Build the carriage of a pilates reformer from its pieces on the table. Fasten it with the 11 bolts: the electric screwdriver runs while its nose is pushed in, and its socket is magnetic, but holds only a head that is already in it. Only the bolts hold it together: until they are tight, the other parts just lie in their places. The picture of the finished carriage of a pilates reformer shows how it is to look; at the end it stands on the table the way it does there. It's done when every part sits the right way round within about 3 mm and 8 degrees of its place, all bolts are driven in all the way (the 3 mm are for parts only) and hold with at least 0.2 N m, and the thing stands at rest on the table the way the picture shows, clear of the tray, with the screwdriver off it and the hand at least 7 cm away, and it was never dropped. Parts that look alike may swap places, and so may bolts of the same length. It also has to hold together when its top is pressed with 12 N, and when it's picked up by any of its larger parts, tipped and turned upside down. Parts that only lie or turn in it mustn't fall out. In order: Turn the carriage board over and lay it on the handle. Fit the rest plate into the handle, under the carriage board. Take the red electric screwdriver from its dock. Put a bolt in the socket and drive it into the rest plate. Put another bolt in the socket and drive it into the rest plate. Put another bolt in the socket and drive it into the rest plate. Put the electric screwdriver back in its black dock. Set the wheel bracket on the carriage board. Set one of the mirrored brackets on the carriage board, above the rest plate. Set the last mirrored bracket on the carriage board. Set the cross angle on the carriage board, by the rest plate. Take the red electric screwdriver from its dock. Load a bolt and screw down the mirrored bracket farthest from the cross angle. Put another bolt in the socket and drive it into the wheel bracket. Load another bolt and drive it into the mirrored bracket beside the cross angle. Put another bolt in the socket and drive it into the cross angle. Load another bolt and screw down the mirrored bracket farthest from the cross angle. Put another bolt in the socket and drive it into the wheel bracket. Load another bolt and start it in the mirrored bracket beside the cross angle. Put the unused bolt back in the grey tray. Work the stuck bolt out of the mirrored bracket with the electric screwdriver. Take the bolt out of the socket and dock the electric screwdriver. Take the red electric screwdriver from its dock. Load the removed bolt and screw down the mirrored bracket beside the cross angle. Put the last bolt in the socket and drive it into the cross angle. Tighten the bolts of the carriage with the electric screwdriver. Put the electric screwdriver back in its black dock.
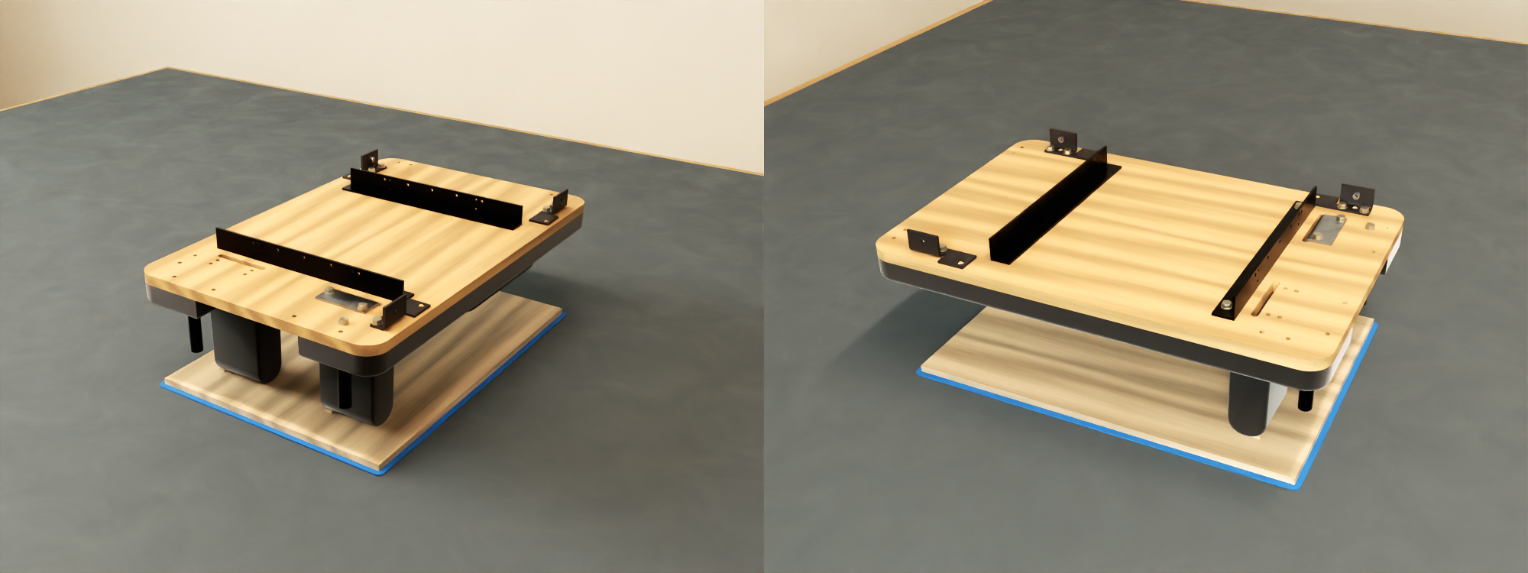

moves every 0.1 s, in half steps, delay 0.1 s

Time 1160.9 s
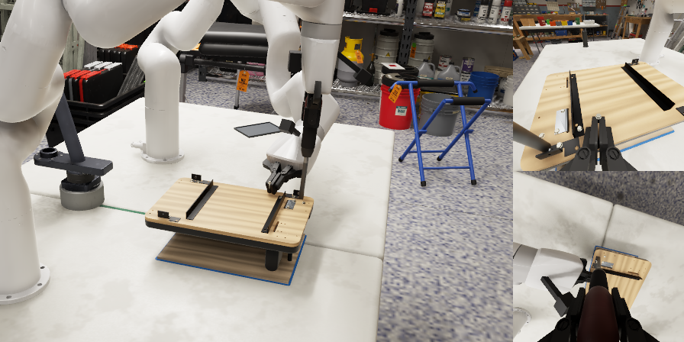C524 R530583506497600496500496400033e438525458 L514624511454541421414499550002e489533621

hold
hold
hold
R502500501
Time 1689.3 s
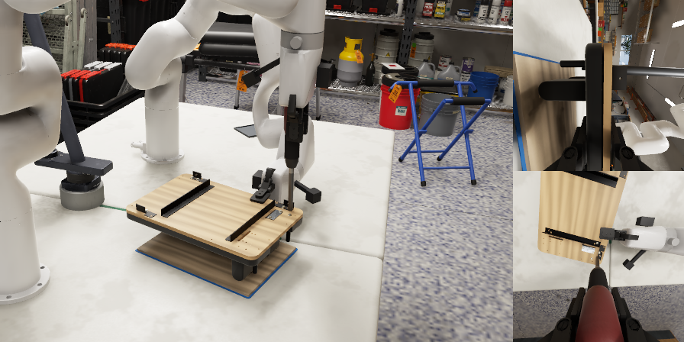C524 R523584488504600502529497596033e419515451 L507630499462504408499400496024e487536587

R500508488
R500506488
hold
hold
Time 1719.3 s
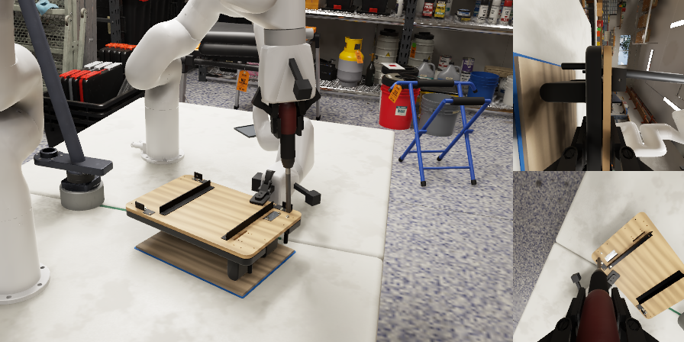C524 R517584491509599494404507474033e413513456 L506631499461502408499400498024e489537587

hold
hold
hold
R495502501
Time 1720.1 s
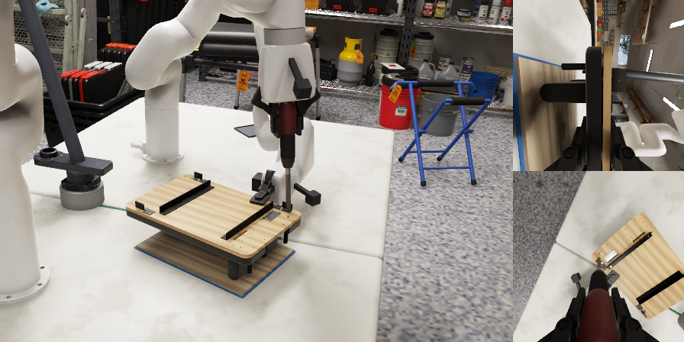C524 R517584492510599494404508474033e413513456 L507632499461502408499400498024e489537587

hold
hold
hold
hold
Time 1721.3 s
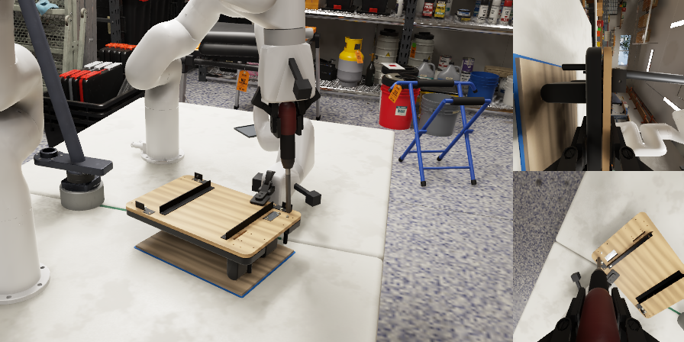C524 R517584492510599494404508474033e412513456 L507632499462502408499400498024e489537587

R495502497
R490502497503500499500 L499508502
R484504496503500495500 L499510502
R482506495502502492500 L501512503
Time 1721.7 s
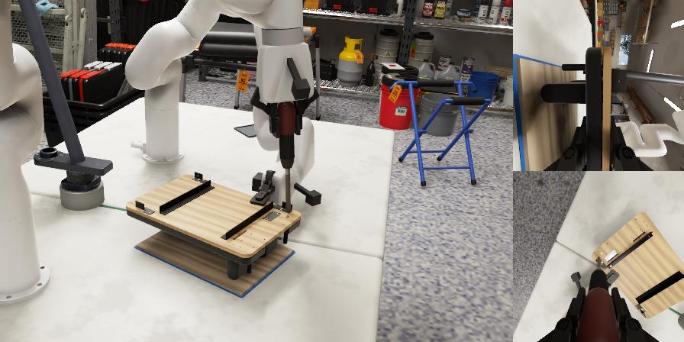C524 R516584491513599495404511474033e410513456 L507632499462502408500400498024e489537587

R481506496 L501514503
R486506497502500497500
R488508500
R490504501
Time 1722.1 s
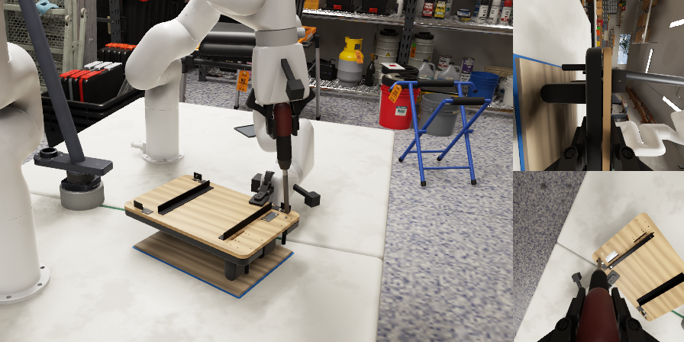C524 R515584491514599494404512474034e408512456 L506632498461502408500400498024e489538587

hold
hold
R492508502
R491506500
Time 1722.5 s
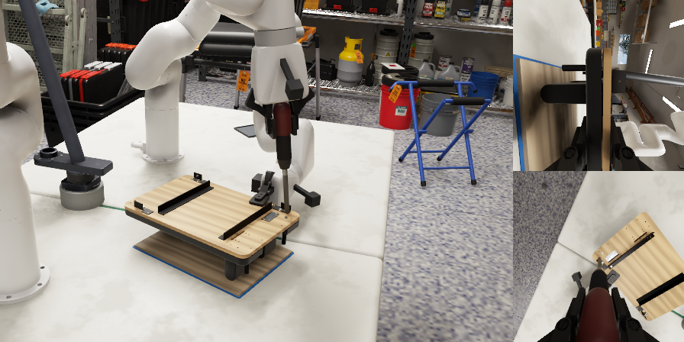C524 R515584491514599494404512474034e407512456 L506632498461502408500400498024e489538587

hold
hold
hold
R492506502
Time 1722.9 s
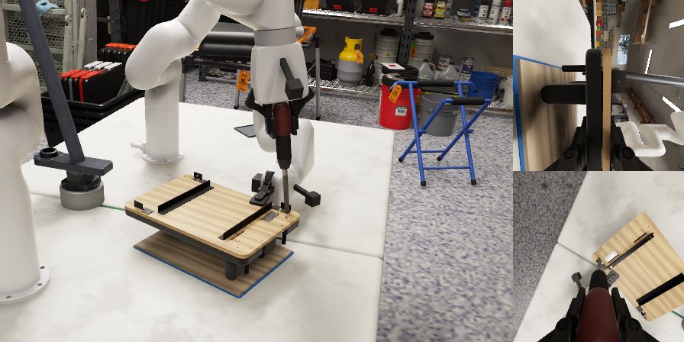C524 R515584491514599495404512474033e407512456 L506632498461502408500400498024e489538587

hold
hold
hold
R493506501503500499500
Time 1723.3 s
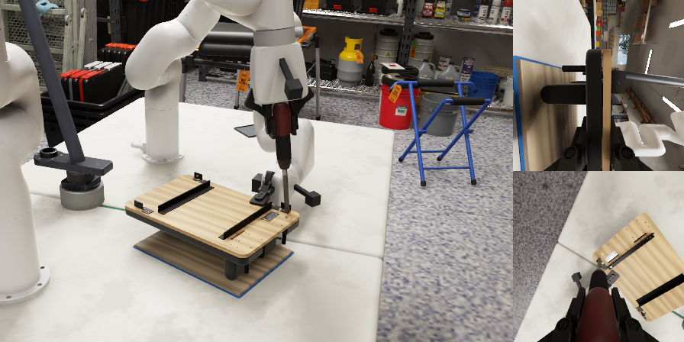C524 R515584491515599494404513474033e407512456 L506632498461502408500400498024e489538587

hold
hold
hold
hold
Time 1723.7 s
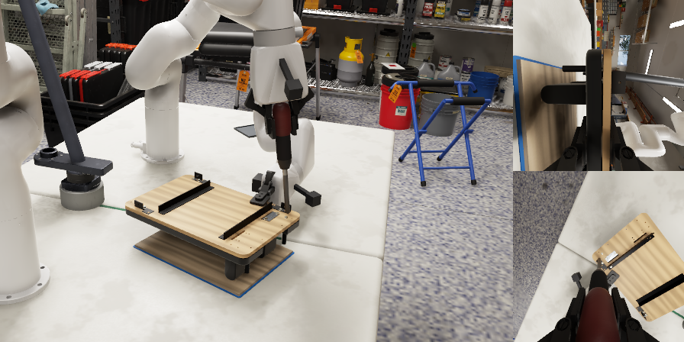C524 R515584491514599495404513474033e407512456 L507632499462502408500400498024e489538587

hold
hold
hold
hold
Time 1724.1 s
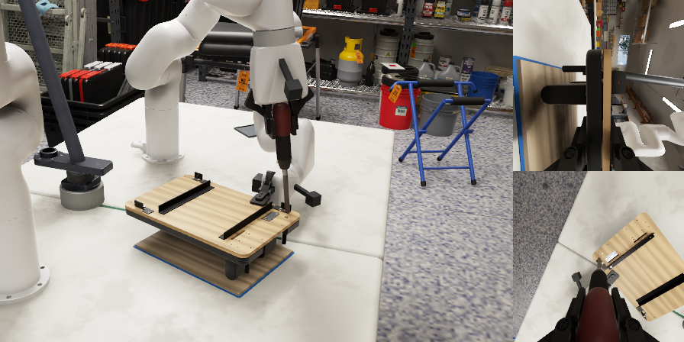C524 R515584491515599495404513474033e406512456 L507632499461502408500400498024e489538587

hold
hold
hold
hold
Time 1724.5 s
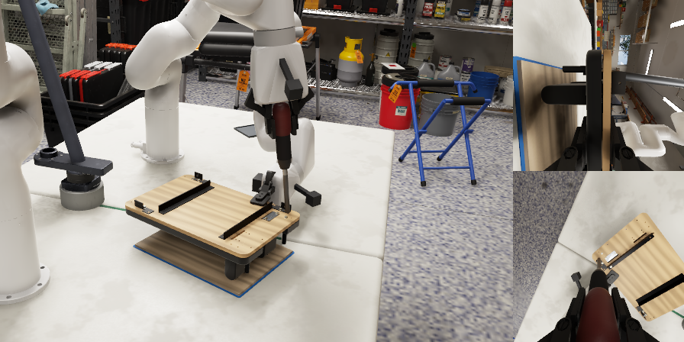C524 R515584491515599495404513474033e406512456 L507632499462502408500400498024e489538587

hold
hold
hold
hold
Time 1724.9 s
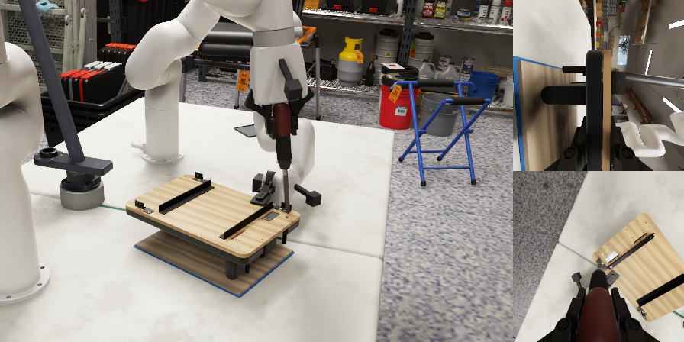C524 R515584491515599495404513475033e407512456 L507632499462502408500400498024e489538587

hold
hold
hold
hold
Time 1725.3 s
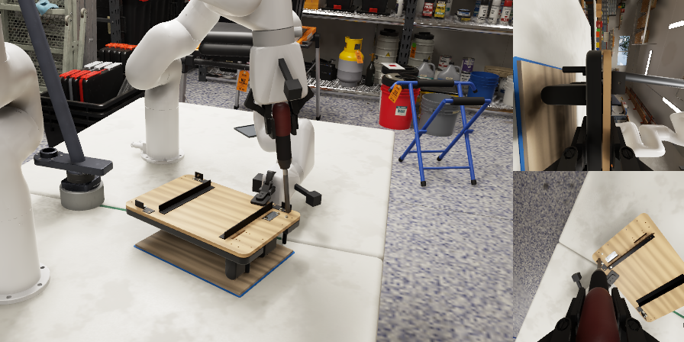C524 R515584491515599495404513474033e406512456 L507632499462502408500400498024e489538587

hold
hold
R493508501
R495506501
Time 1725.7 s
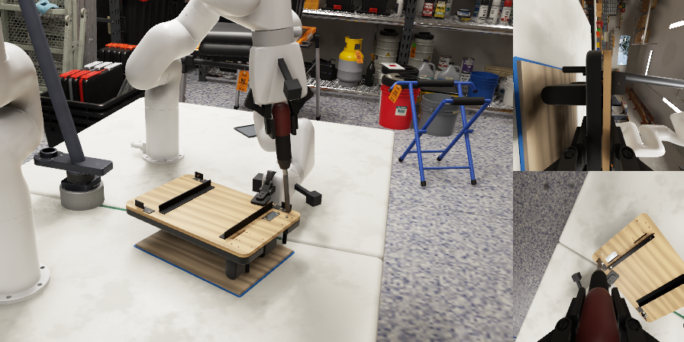C524 R515584491515599495404514474033e406512456 L507632499462502408500400498024e489538587

hold
hold
hold
hold
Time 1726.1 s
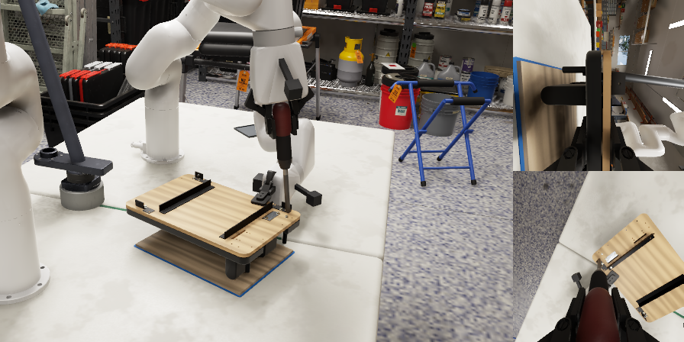C524 R515584491515599495404513474033e406512456 L507632499462502408500400498024e489538587

hold
hold
hold
hold
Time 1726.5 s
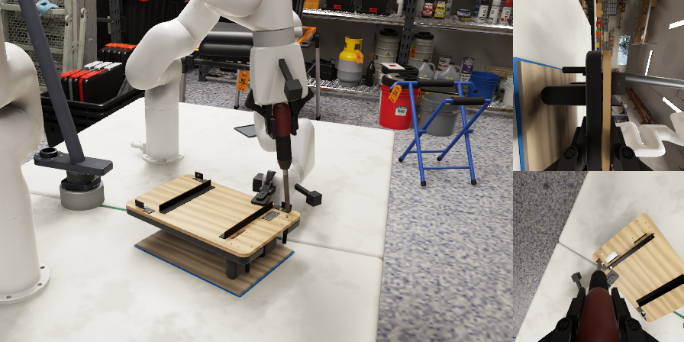C524 R515584491515599495404513475033e407512456 L507632499462502408500400498024e489538587

hold
hold
hold
hold
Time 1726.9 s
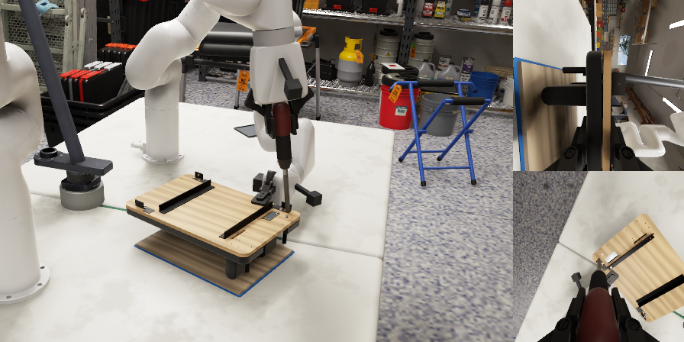C524 R515584491516599495404514475033e406512456 L507632499462502408500400498024e489538587

R493508501
hold
hold
R493506501
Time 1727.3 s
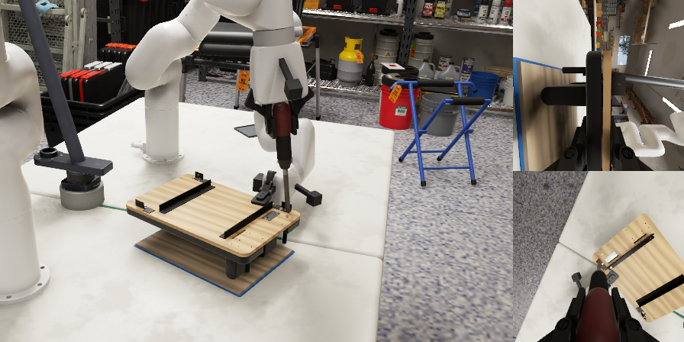C524 R515584491516599495404514474033e406512456 L507632499462502408500400498024e489538587

hold
R493508501
R493508501
hold
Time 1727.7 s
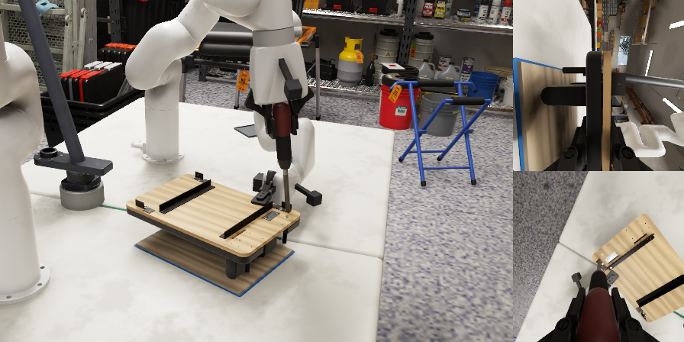C524 R515584491516599495404514474033e406512456 L507632499462502408499400498024e489537587

hold
hold
hold
hold
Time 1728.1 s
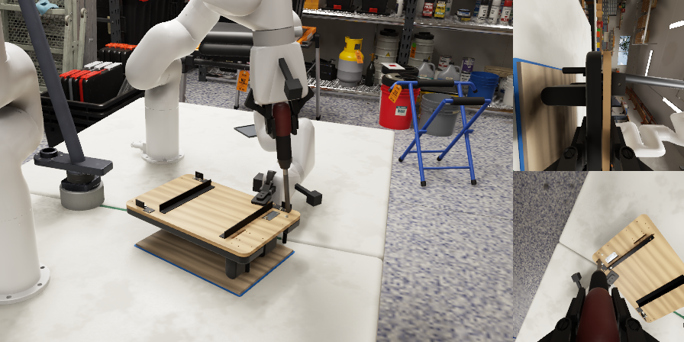C524 R515584491516599495404514474033e406512456 L507632499462502408499400498024e489537587

hold
hold
hold
hold
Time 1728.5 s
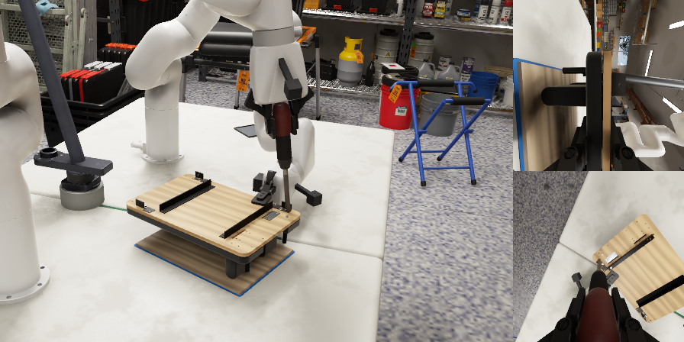C524 R515584491516599495404514474033e406512456 L507632499462502408499400498024e489537587

hold
hold
hold
hold
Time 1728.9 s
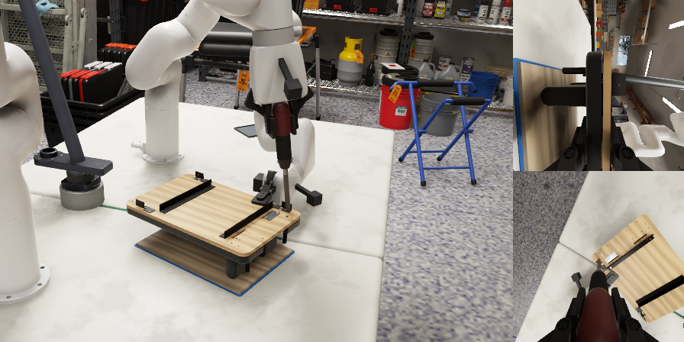C524 R515584491516599495404514474033e406512456 L507632499462502407499400498024e489538587

hold
hold
hold
hold
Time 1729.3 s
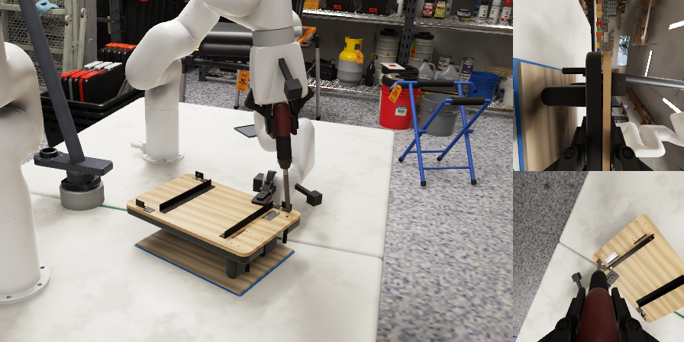C524 R515584491516599495404514475033e406512456 L507632499462502407500400498024e489538587

hold
hold
R493508501
R493508501
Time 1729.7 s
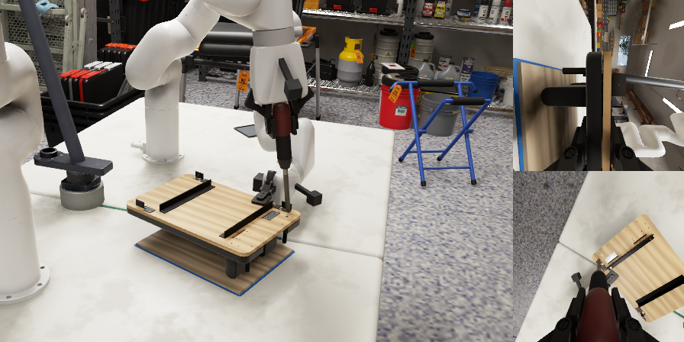C524 R515584491516599495404514475033e406512456 L507632499462502408500400498024e489537587

hold
hold
R493508501
hold
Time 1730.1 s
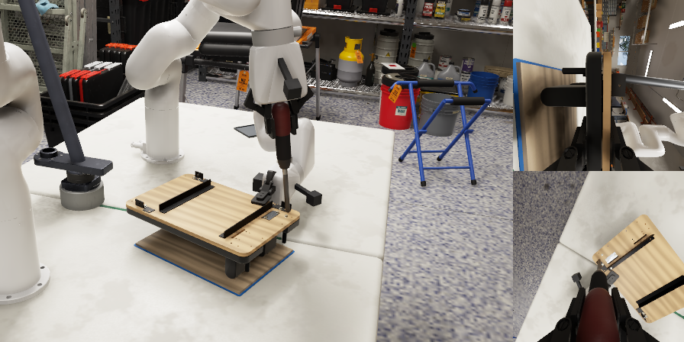C524 R515584491516599495404514474033e406512456 L507632499462502408500400498024e489537587

hold
hold
hold
hold
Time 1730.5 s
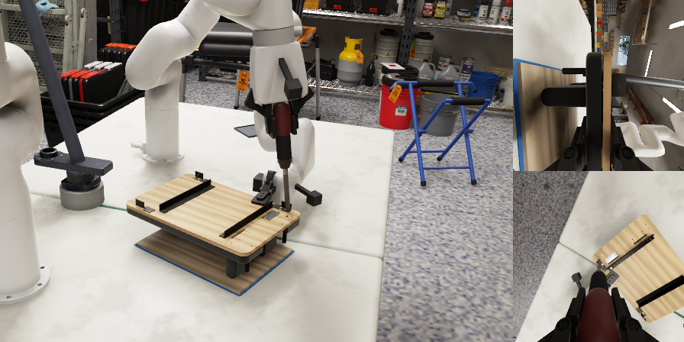C524 R515584491516599495404514474033e406512456 L507632499462502408500400498024e489538587

hold
hold
hold
hold
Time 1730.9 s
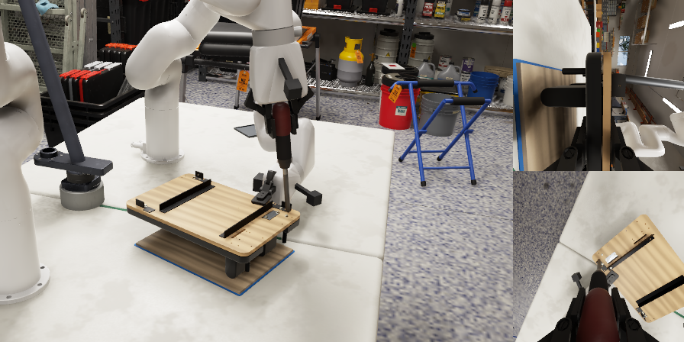C524 R515584491516599495404514475033e406512456 L507632499462502407500400498024e489538587

hold
hold
hold
hold
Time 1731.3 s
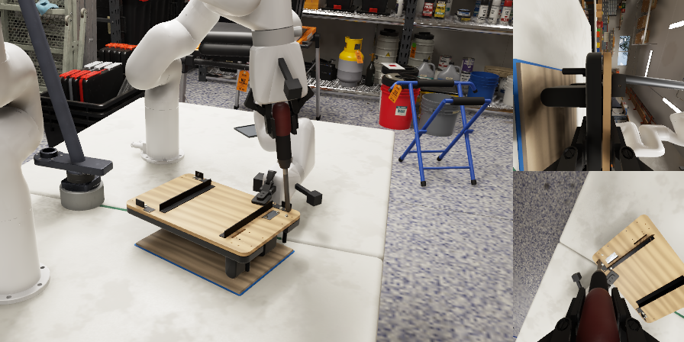C524 R515584491516599495404514474033e406512456 L507632499462502407500400498024e489538587

hold
hold
R493510501
R493508501
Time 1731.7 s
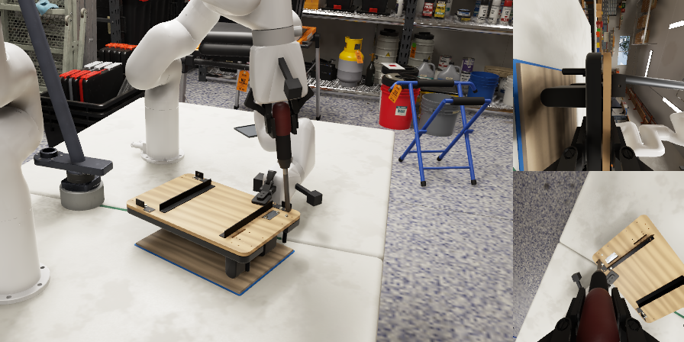C524 R515584491516599495404514474033e406512456 L507632499462502407500400498024e489538587

hold
hold
hold
hold
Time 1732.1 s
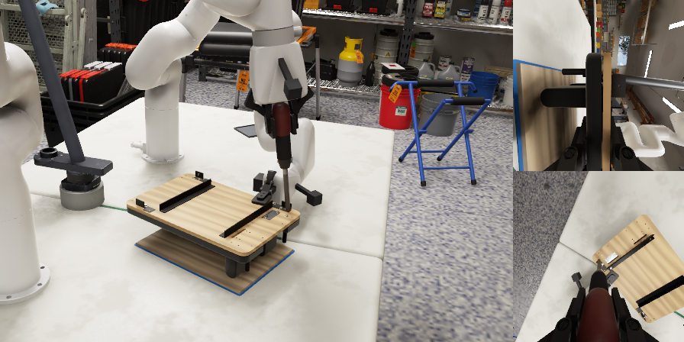C524 R515584491516599495404514474033e406512456 L507632499462502408499400498024e489537587

hold
hold
hold
hold
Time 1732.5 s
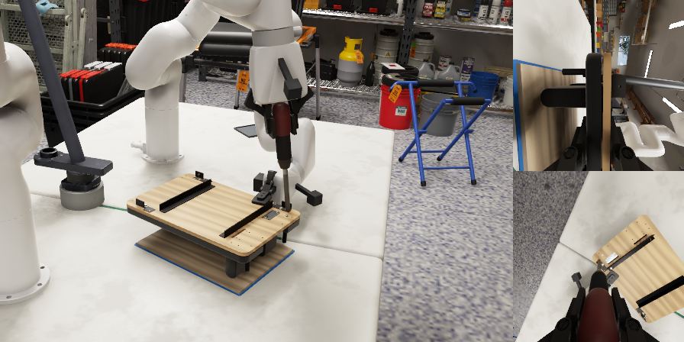C524 R515584491515599495404514475033e406512456 L507632499462502408500400498024e489538587

hold
hold
hold
hold
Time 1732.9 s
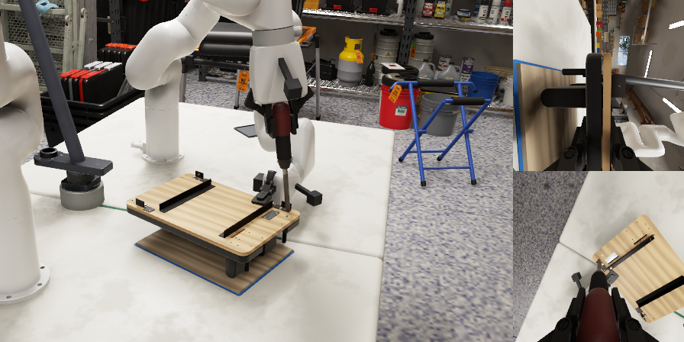C524 R515584491516599495404515474034e406512456 L507632499462502407500400498024e489538587

hold
R493510501
R494508499
hold
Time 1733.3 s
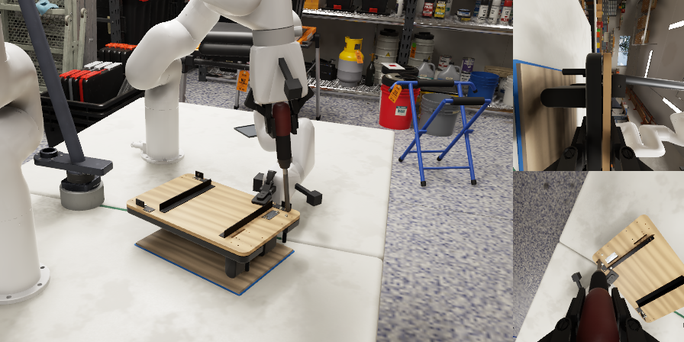C524 R515584491516599496404514474033e406512456 L507632499462502407500400498024e489537587

R493510501
R493508501
hold
hold
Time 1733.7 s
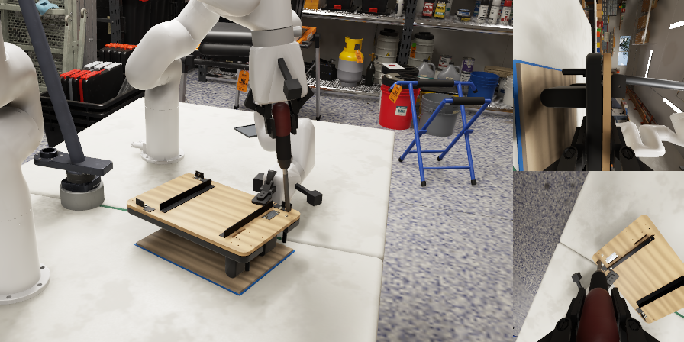C524 R515584491516599496404514474033e406512456 L507632499462502408500400498024e489538587

hold
hold
hold
hold
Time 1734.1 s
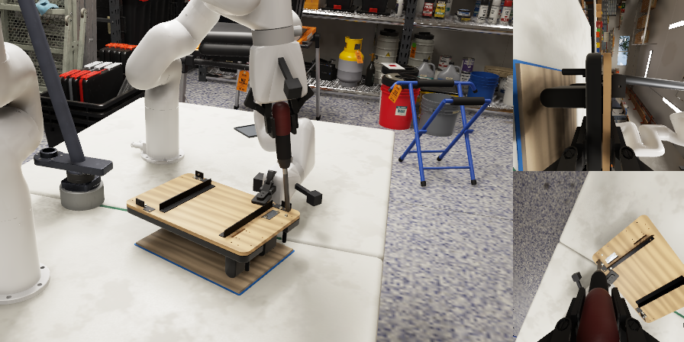C524 R515584491516599495404514474033e406512456 L507632499462502408499400498024e489538587

hold
hold
hold
hold
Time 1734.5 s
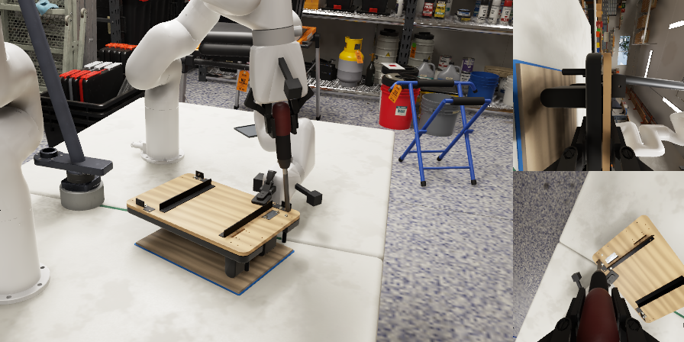C524 R515584491516599495404514474033e406512456 L507632499462502408500400498024e489538587

hold
hold
hold
hold
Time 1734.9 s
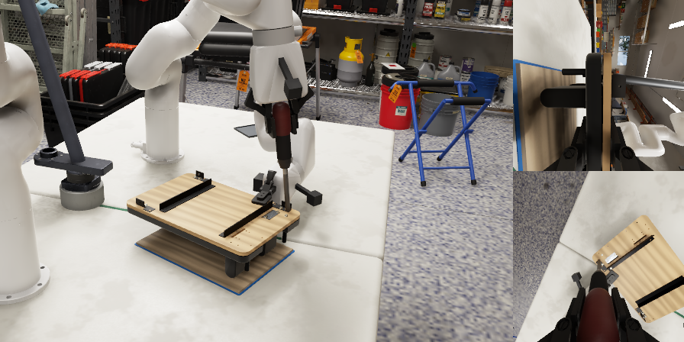C524 R515584491516599495404514474033e406512456 L507632499462502407500400498024e489538587

hold
R491510500
R493508501
hold
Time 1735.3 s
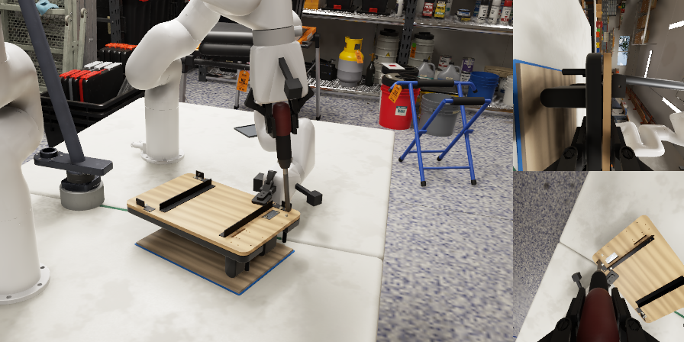C524 R515584491516599496404514474033e406512456 L507632499462502407500400498024e489538587

R493510501
hold
R493508501
hold
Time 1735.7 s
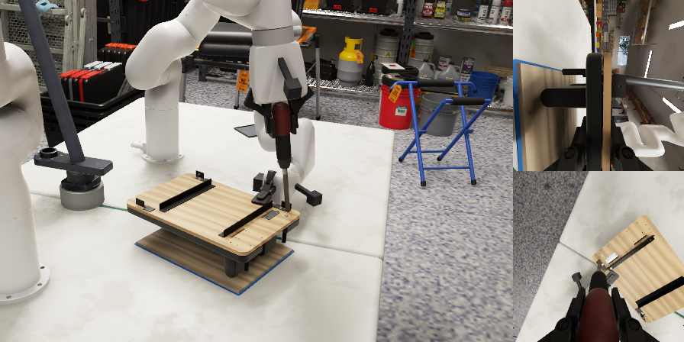C524 R515584491516599495404514474033e406512456 L507632499462502408500400498024e489538587

hold
hold
hold
hold
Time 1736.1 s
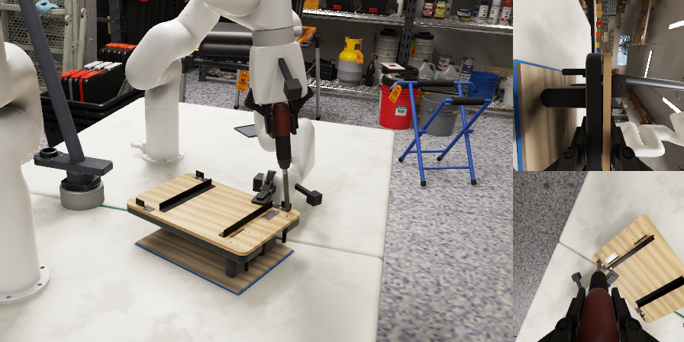C524 R515584491516599496404514474033e406512456 L507632499462502408500400498024e489538587

hold
hold
hold
hold
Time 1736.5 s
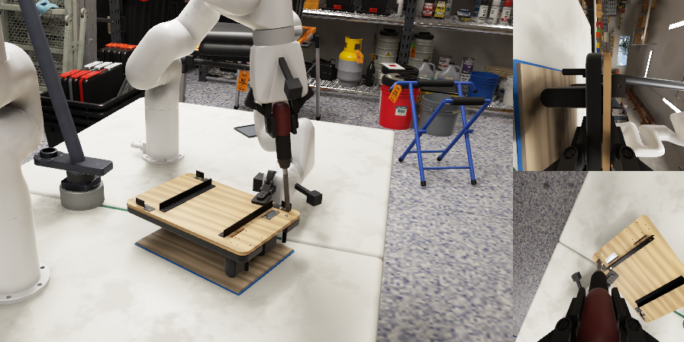C524 R515584491516599496404515474033e405512456 L507632499462502407500400498024e489538587

hold
hold
hold
hold
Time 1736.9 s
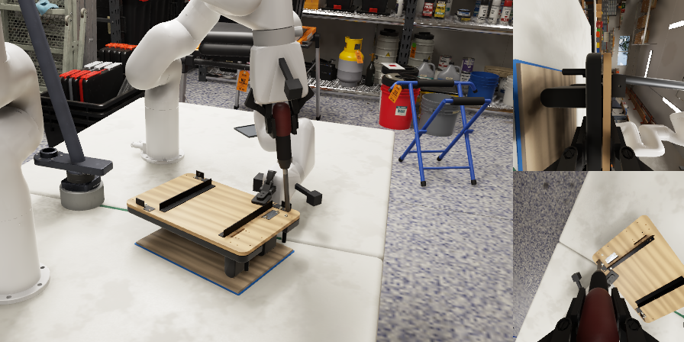C524 R515584491516599496404514474033e406512456 L507632499462502408499400498024e489537587

hold
hold
hold
hold
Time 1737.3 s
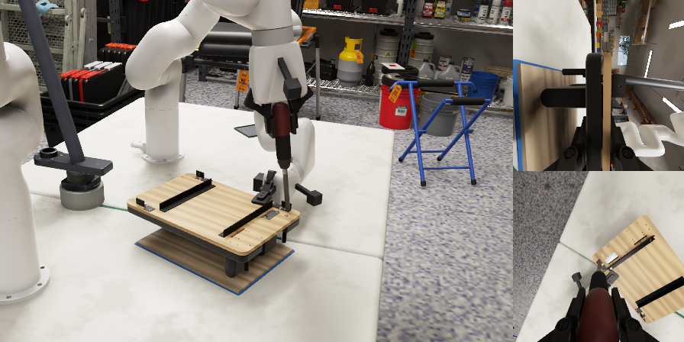C524 R515584491516599495404514474033e406512456 L507632499462502407500400498024e489538587

hold
hold
hold
hold
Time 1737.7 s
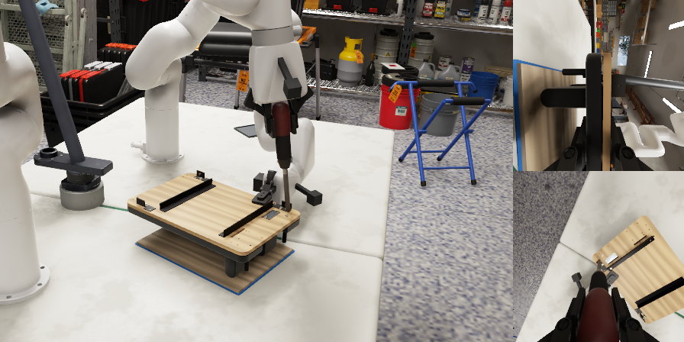C524 R515584491516599495404514474033e406512456 L508632499462502407500400498024e489538587

hold
hold
hold
hold
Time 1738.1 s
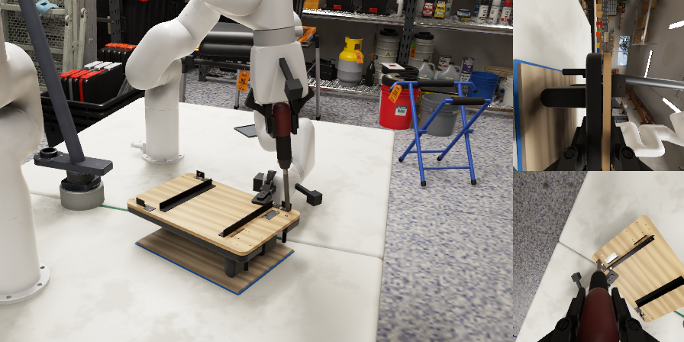C524 R515584491516599496404514475033e406512456 L507632499462502407500400498024e489537587

hold
hold
hold
hold
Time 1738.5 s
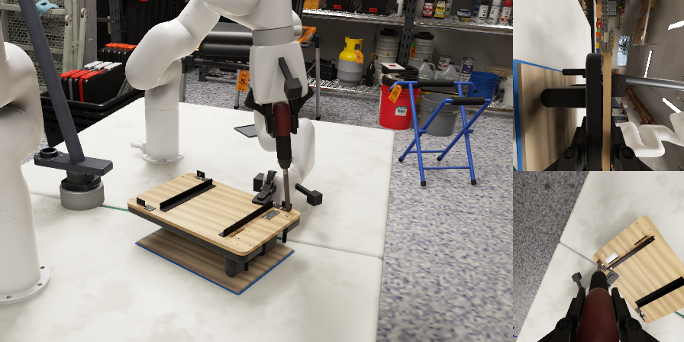C524 R515584491516599495404514474033e406512456 L508632499462502407500400498024e489538587

hold
hold
hold
hold
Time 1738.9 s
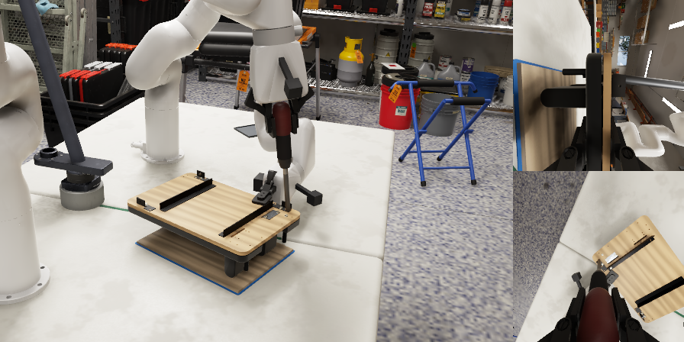C524 R515584491516599496404514474033e406512456 L508632499462502407500400498024e489538587

hold
hold
hold
hold
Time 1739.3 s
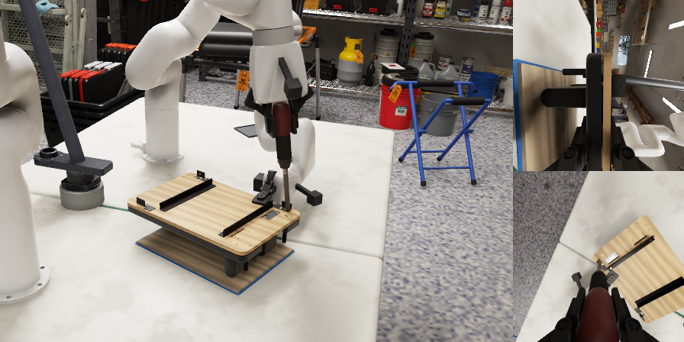C524 R515584491516599496404514475033e406512456 L508632499462502408500400498024e489538587

hold
hold
R494510499
R494510499
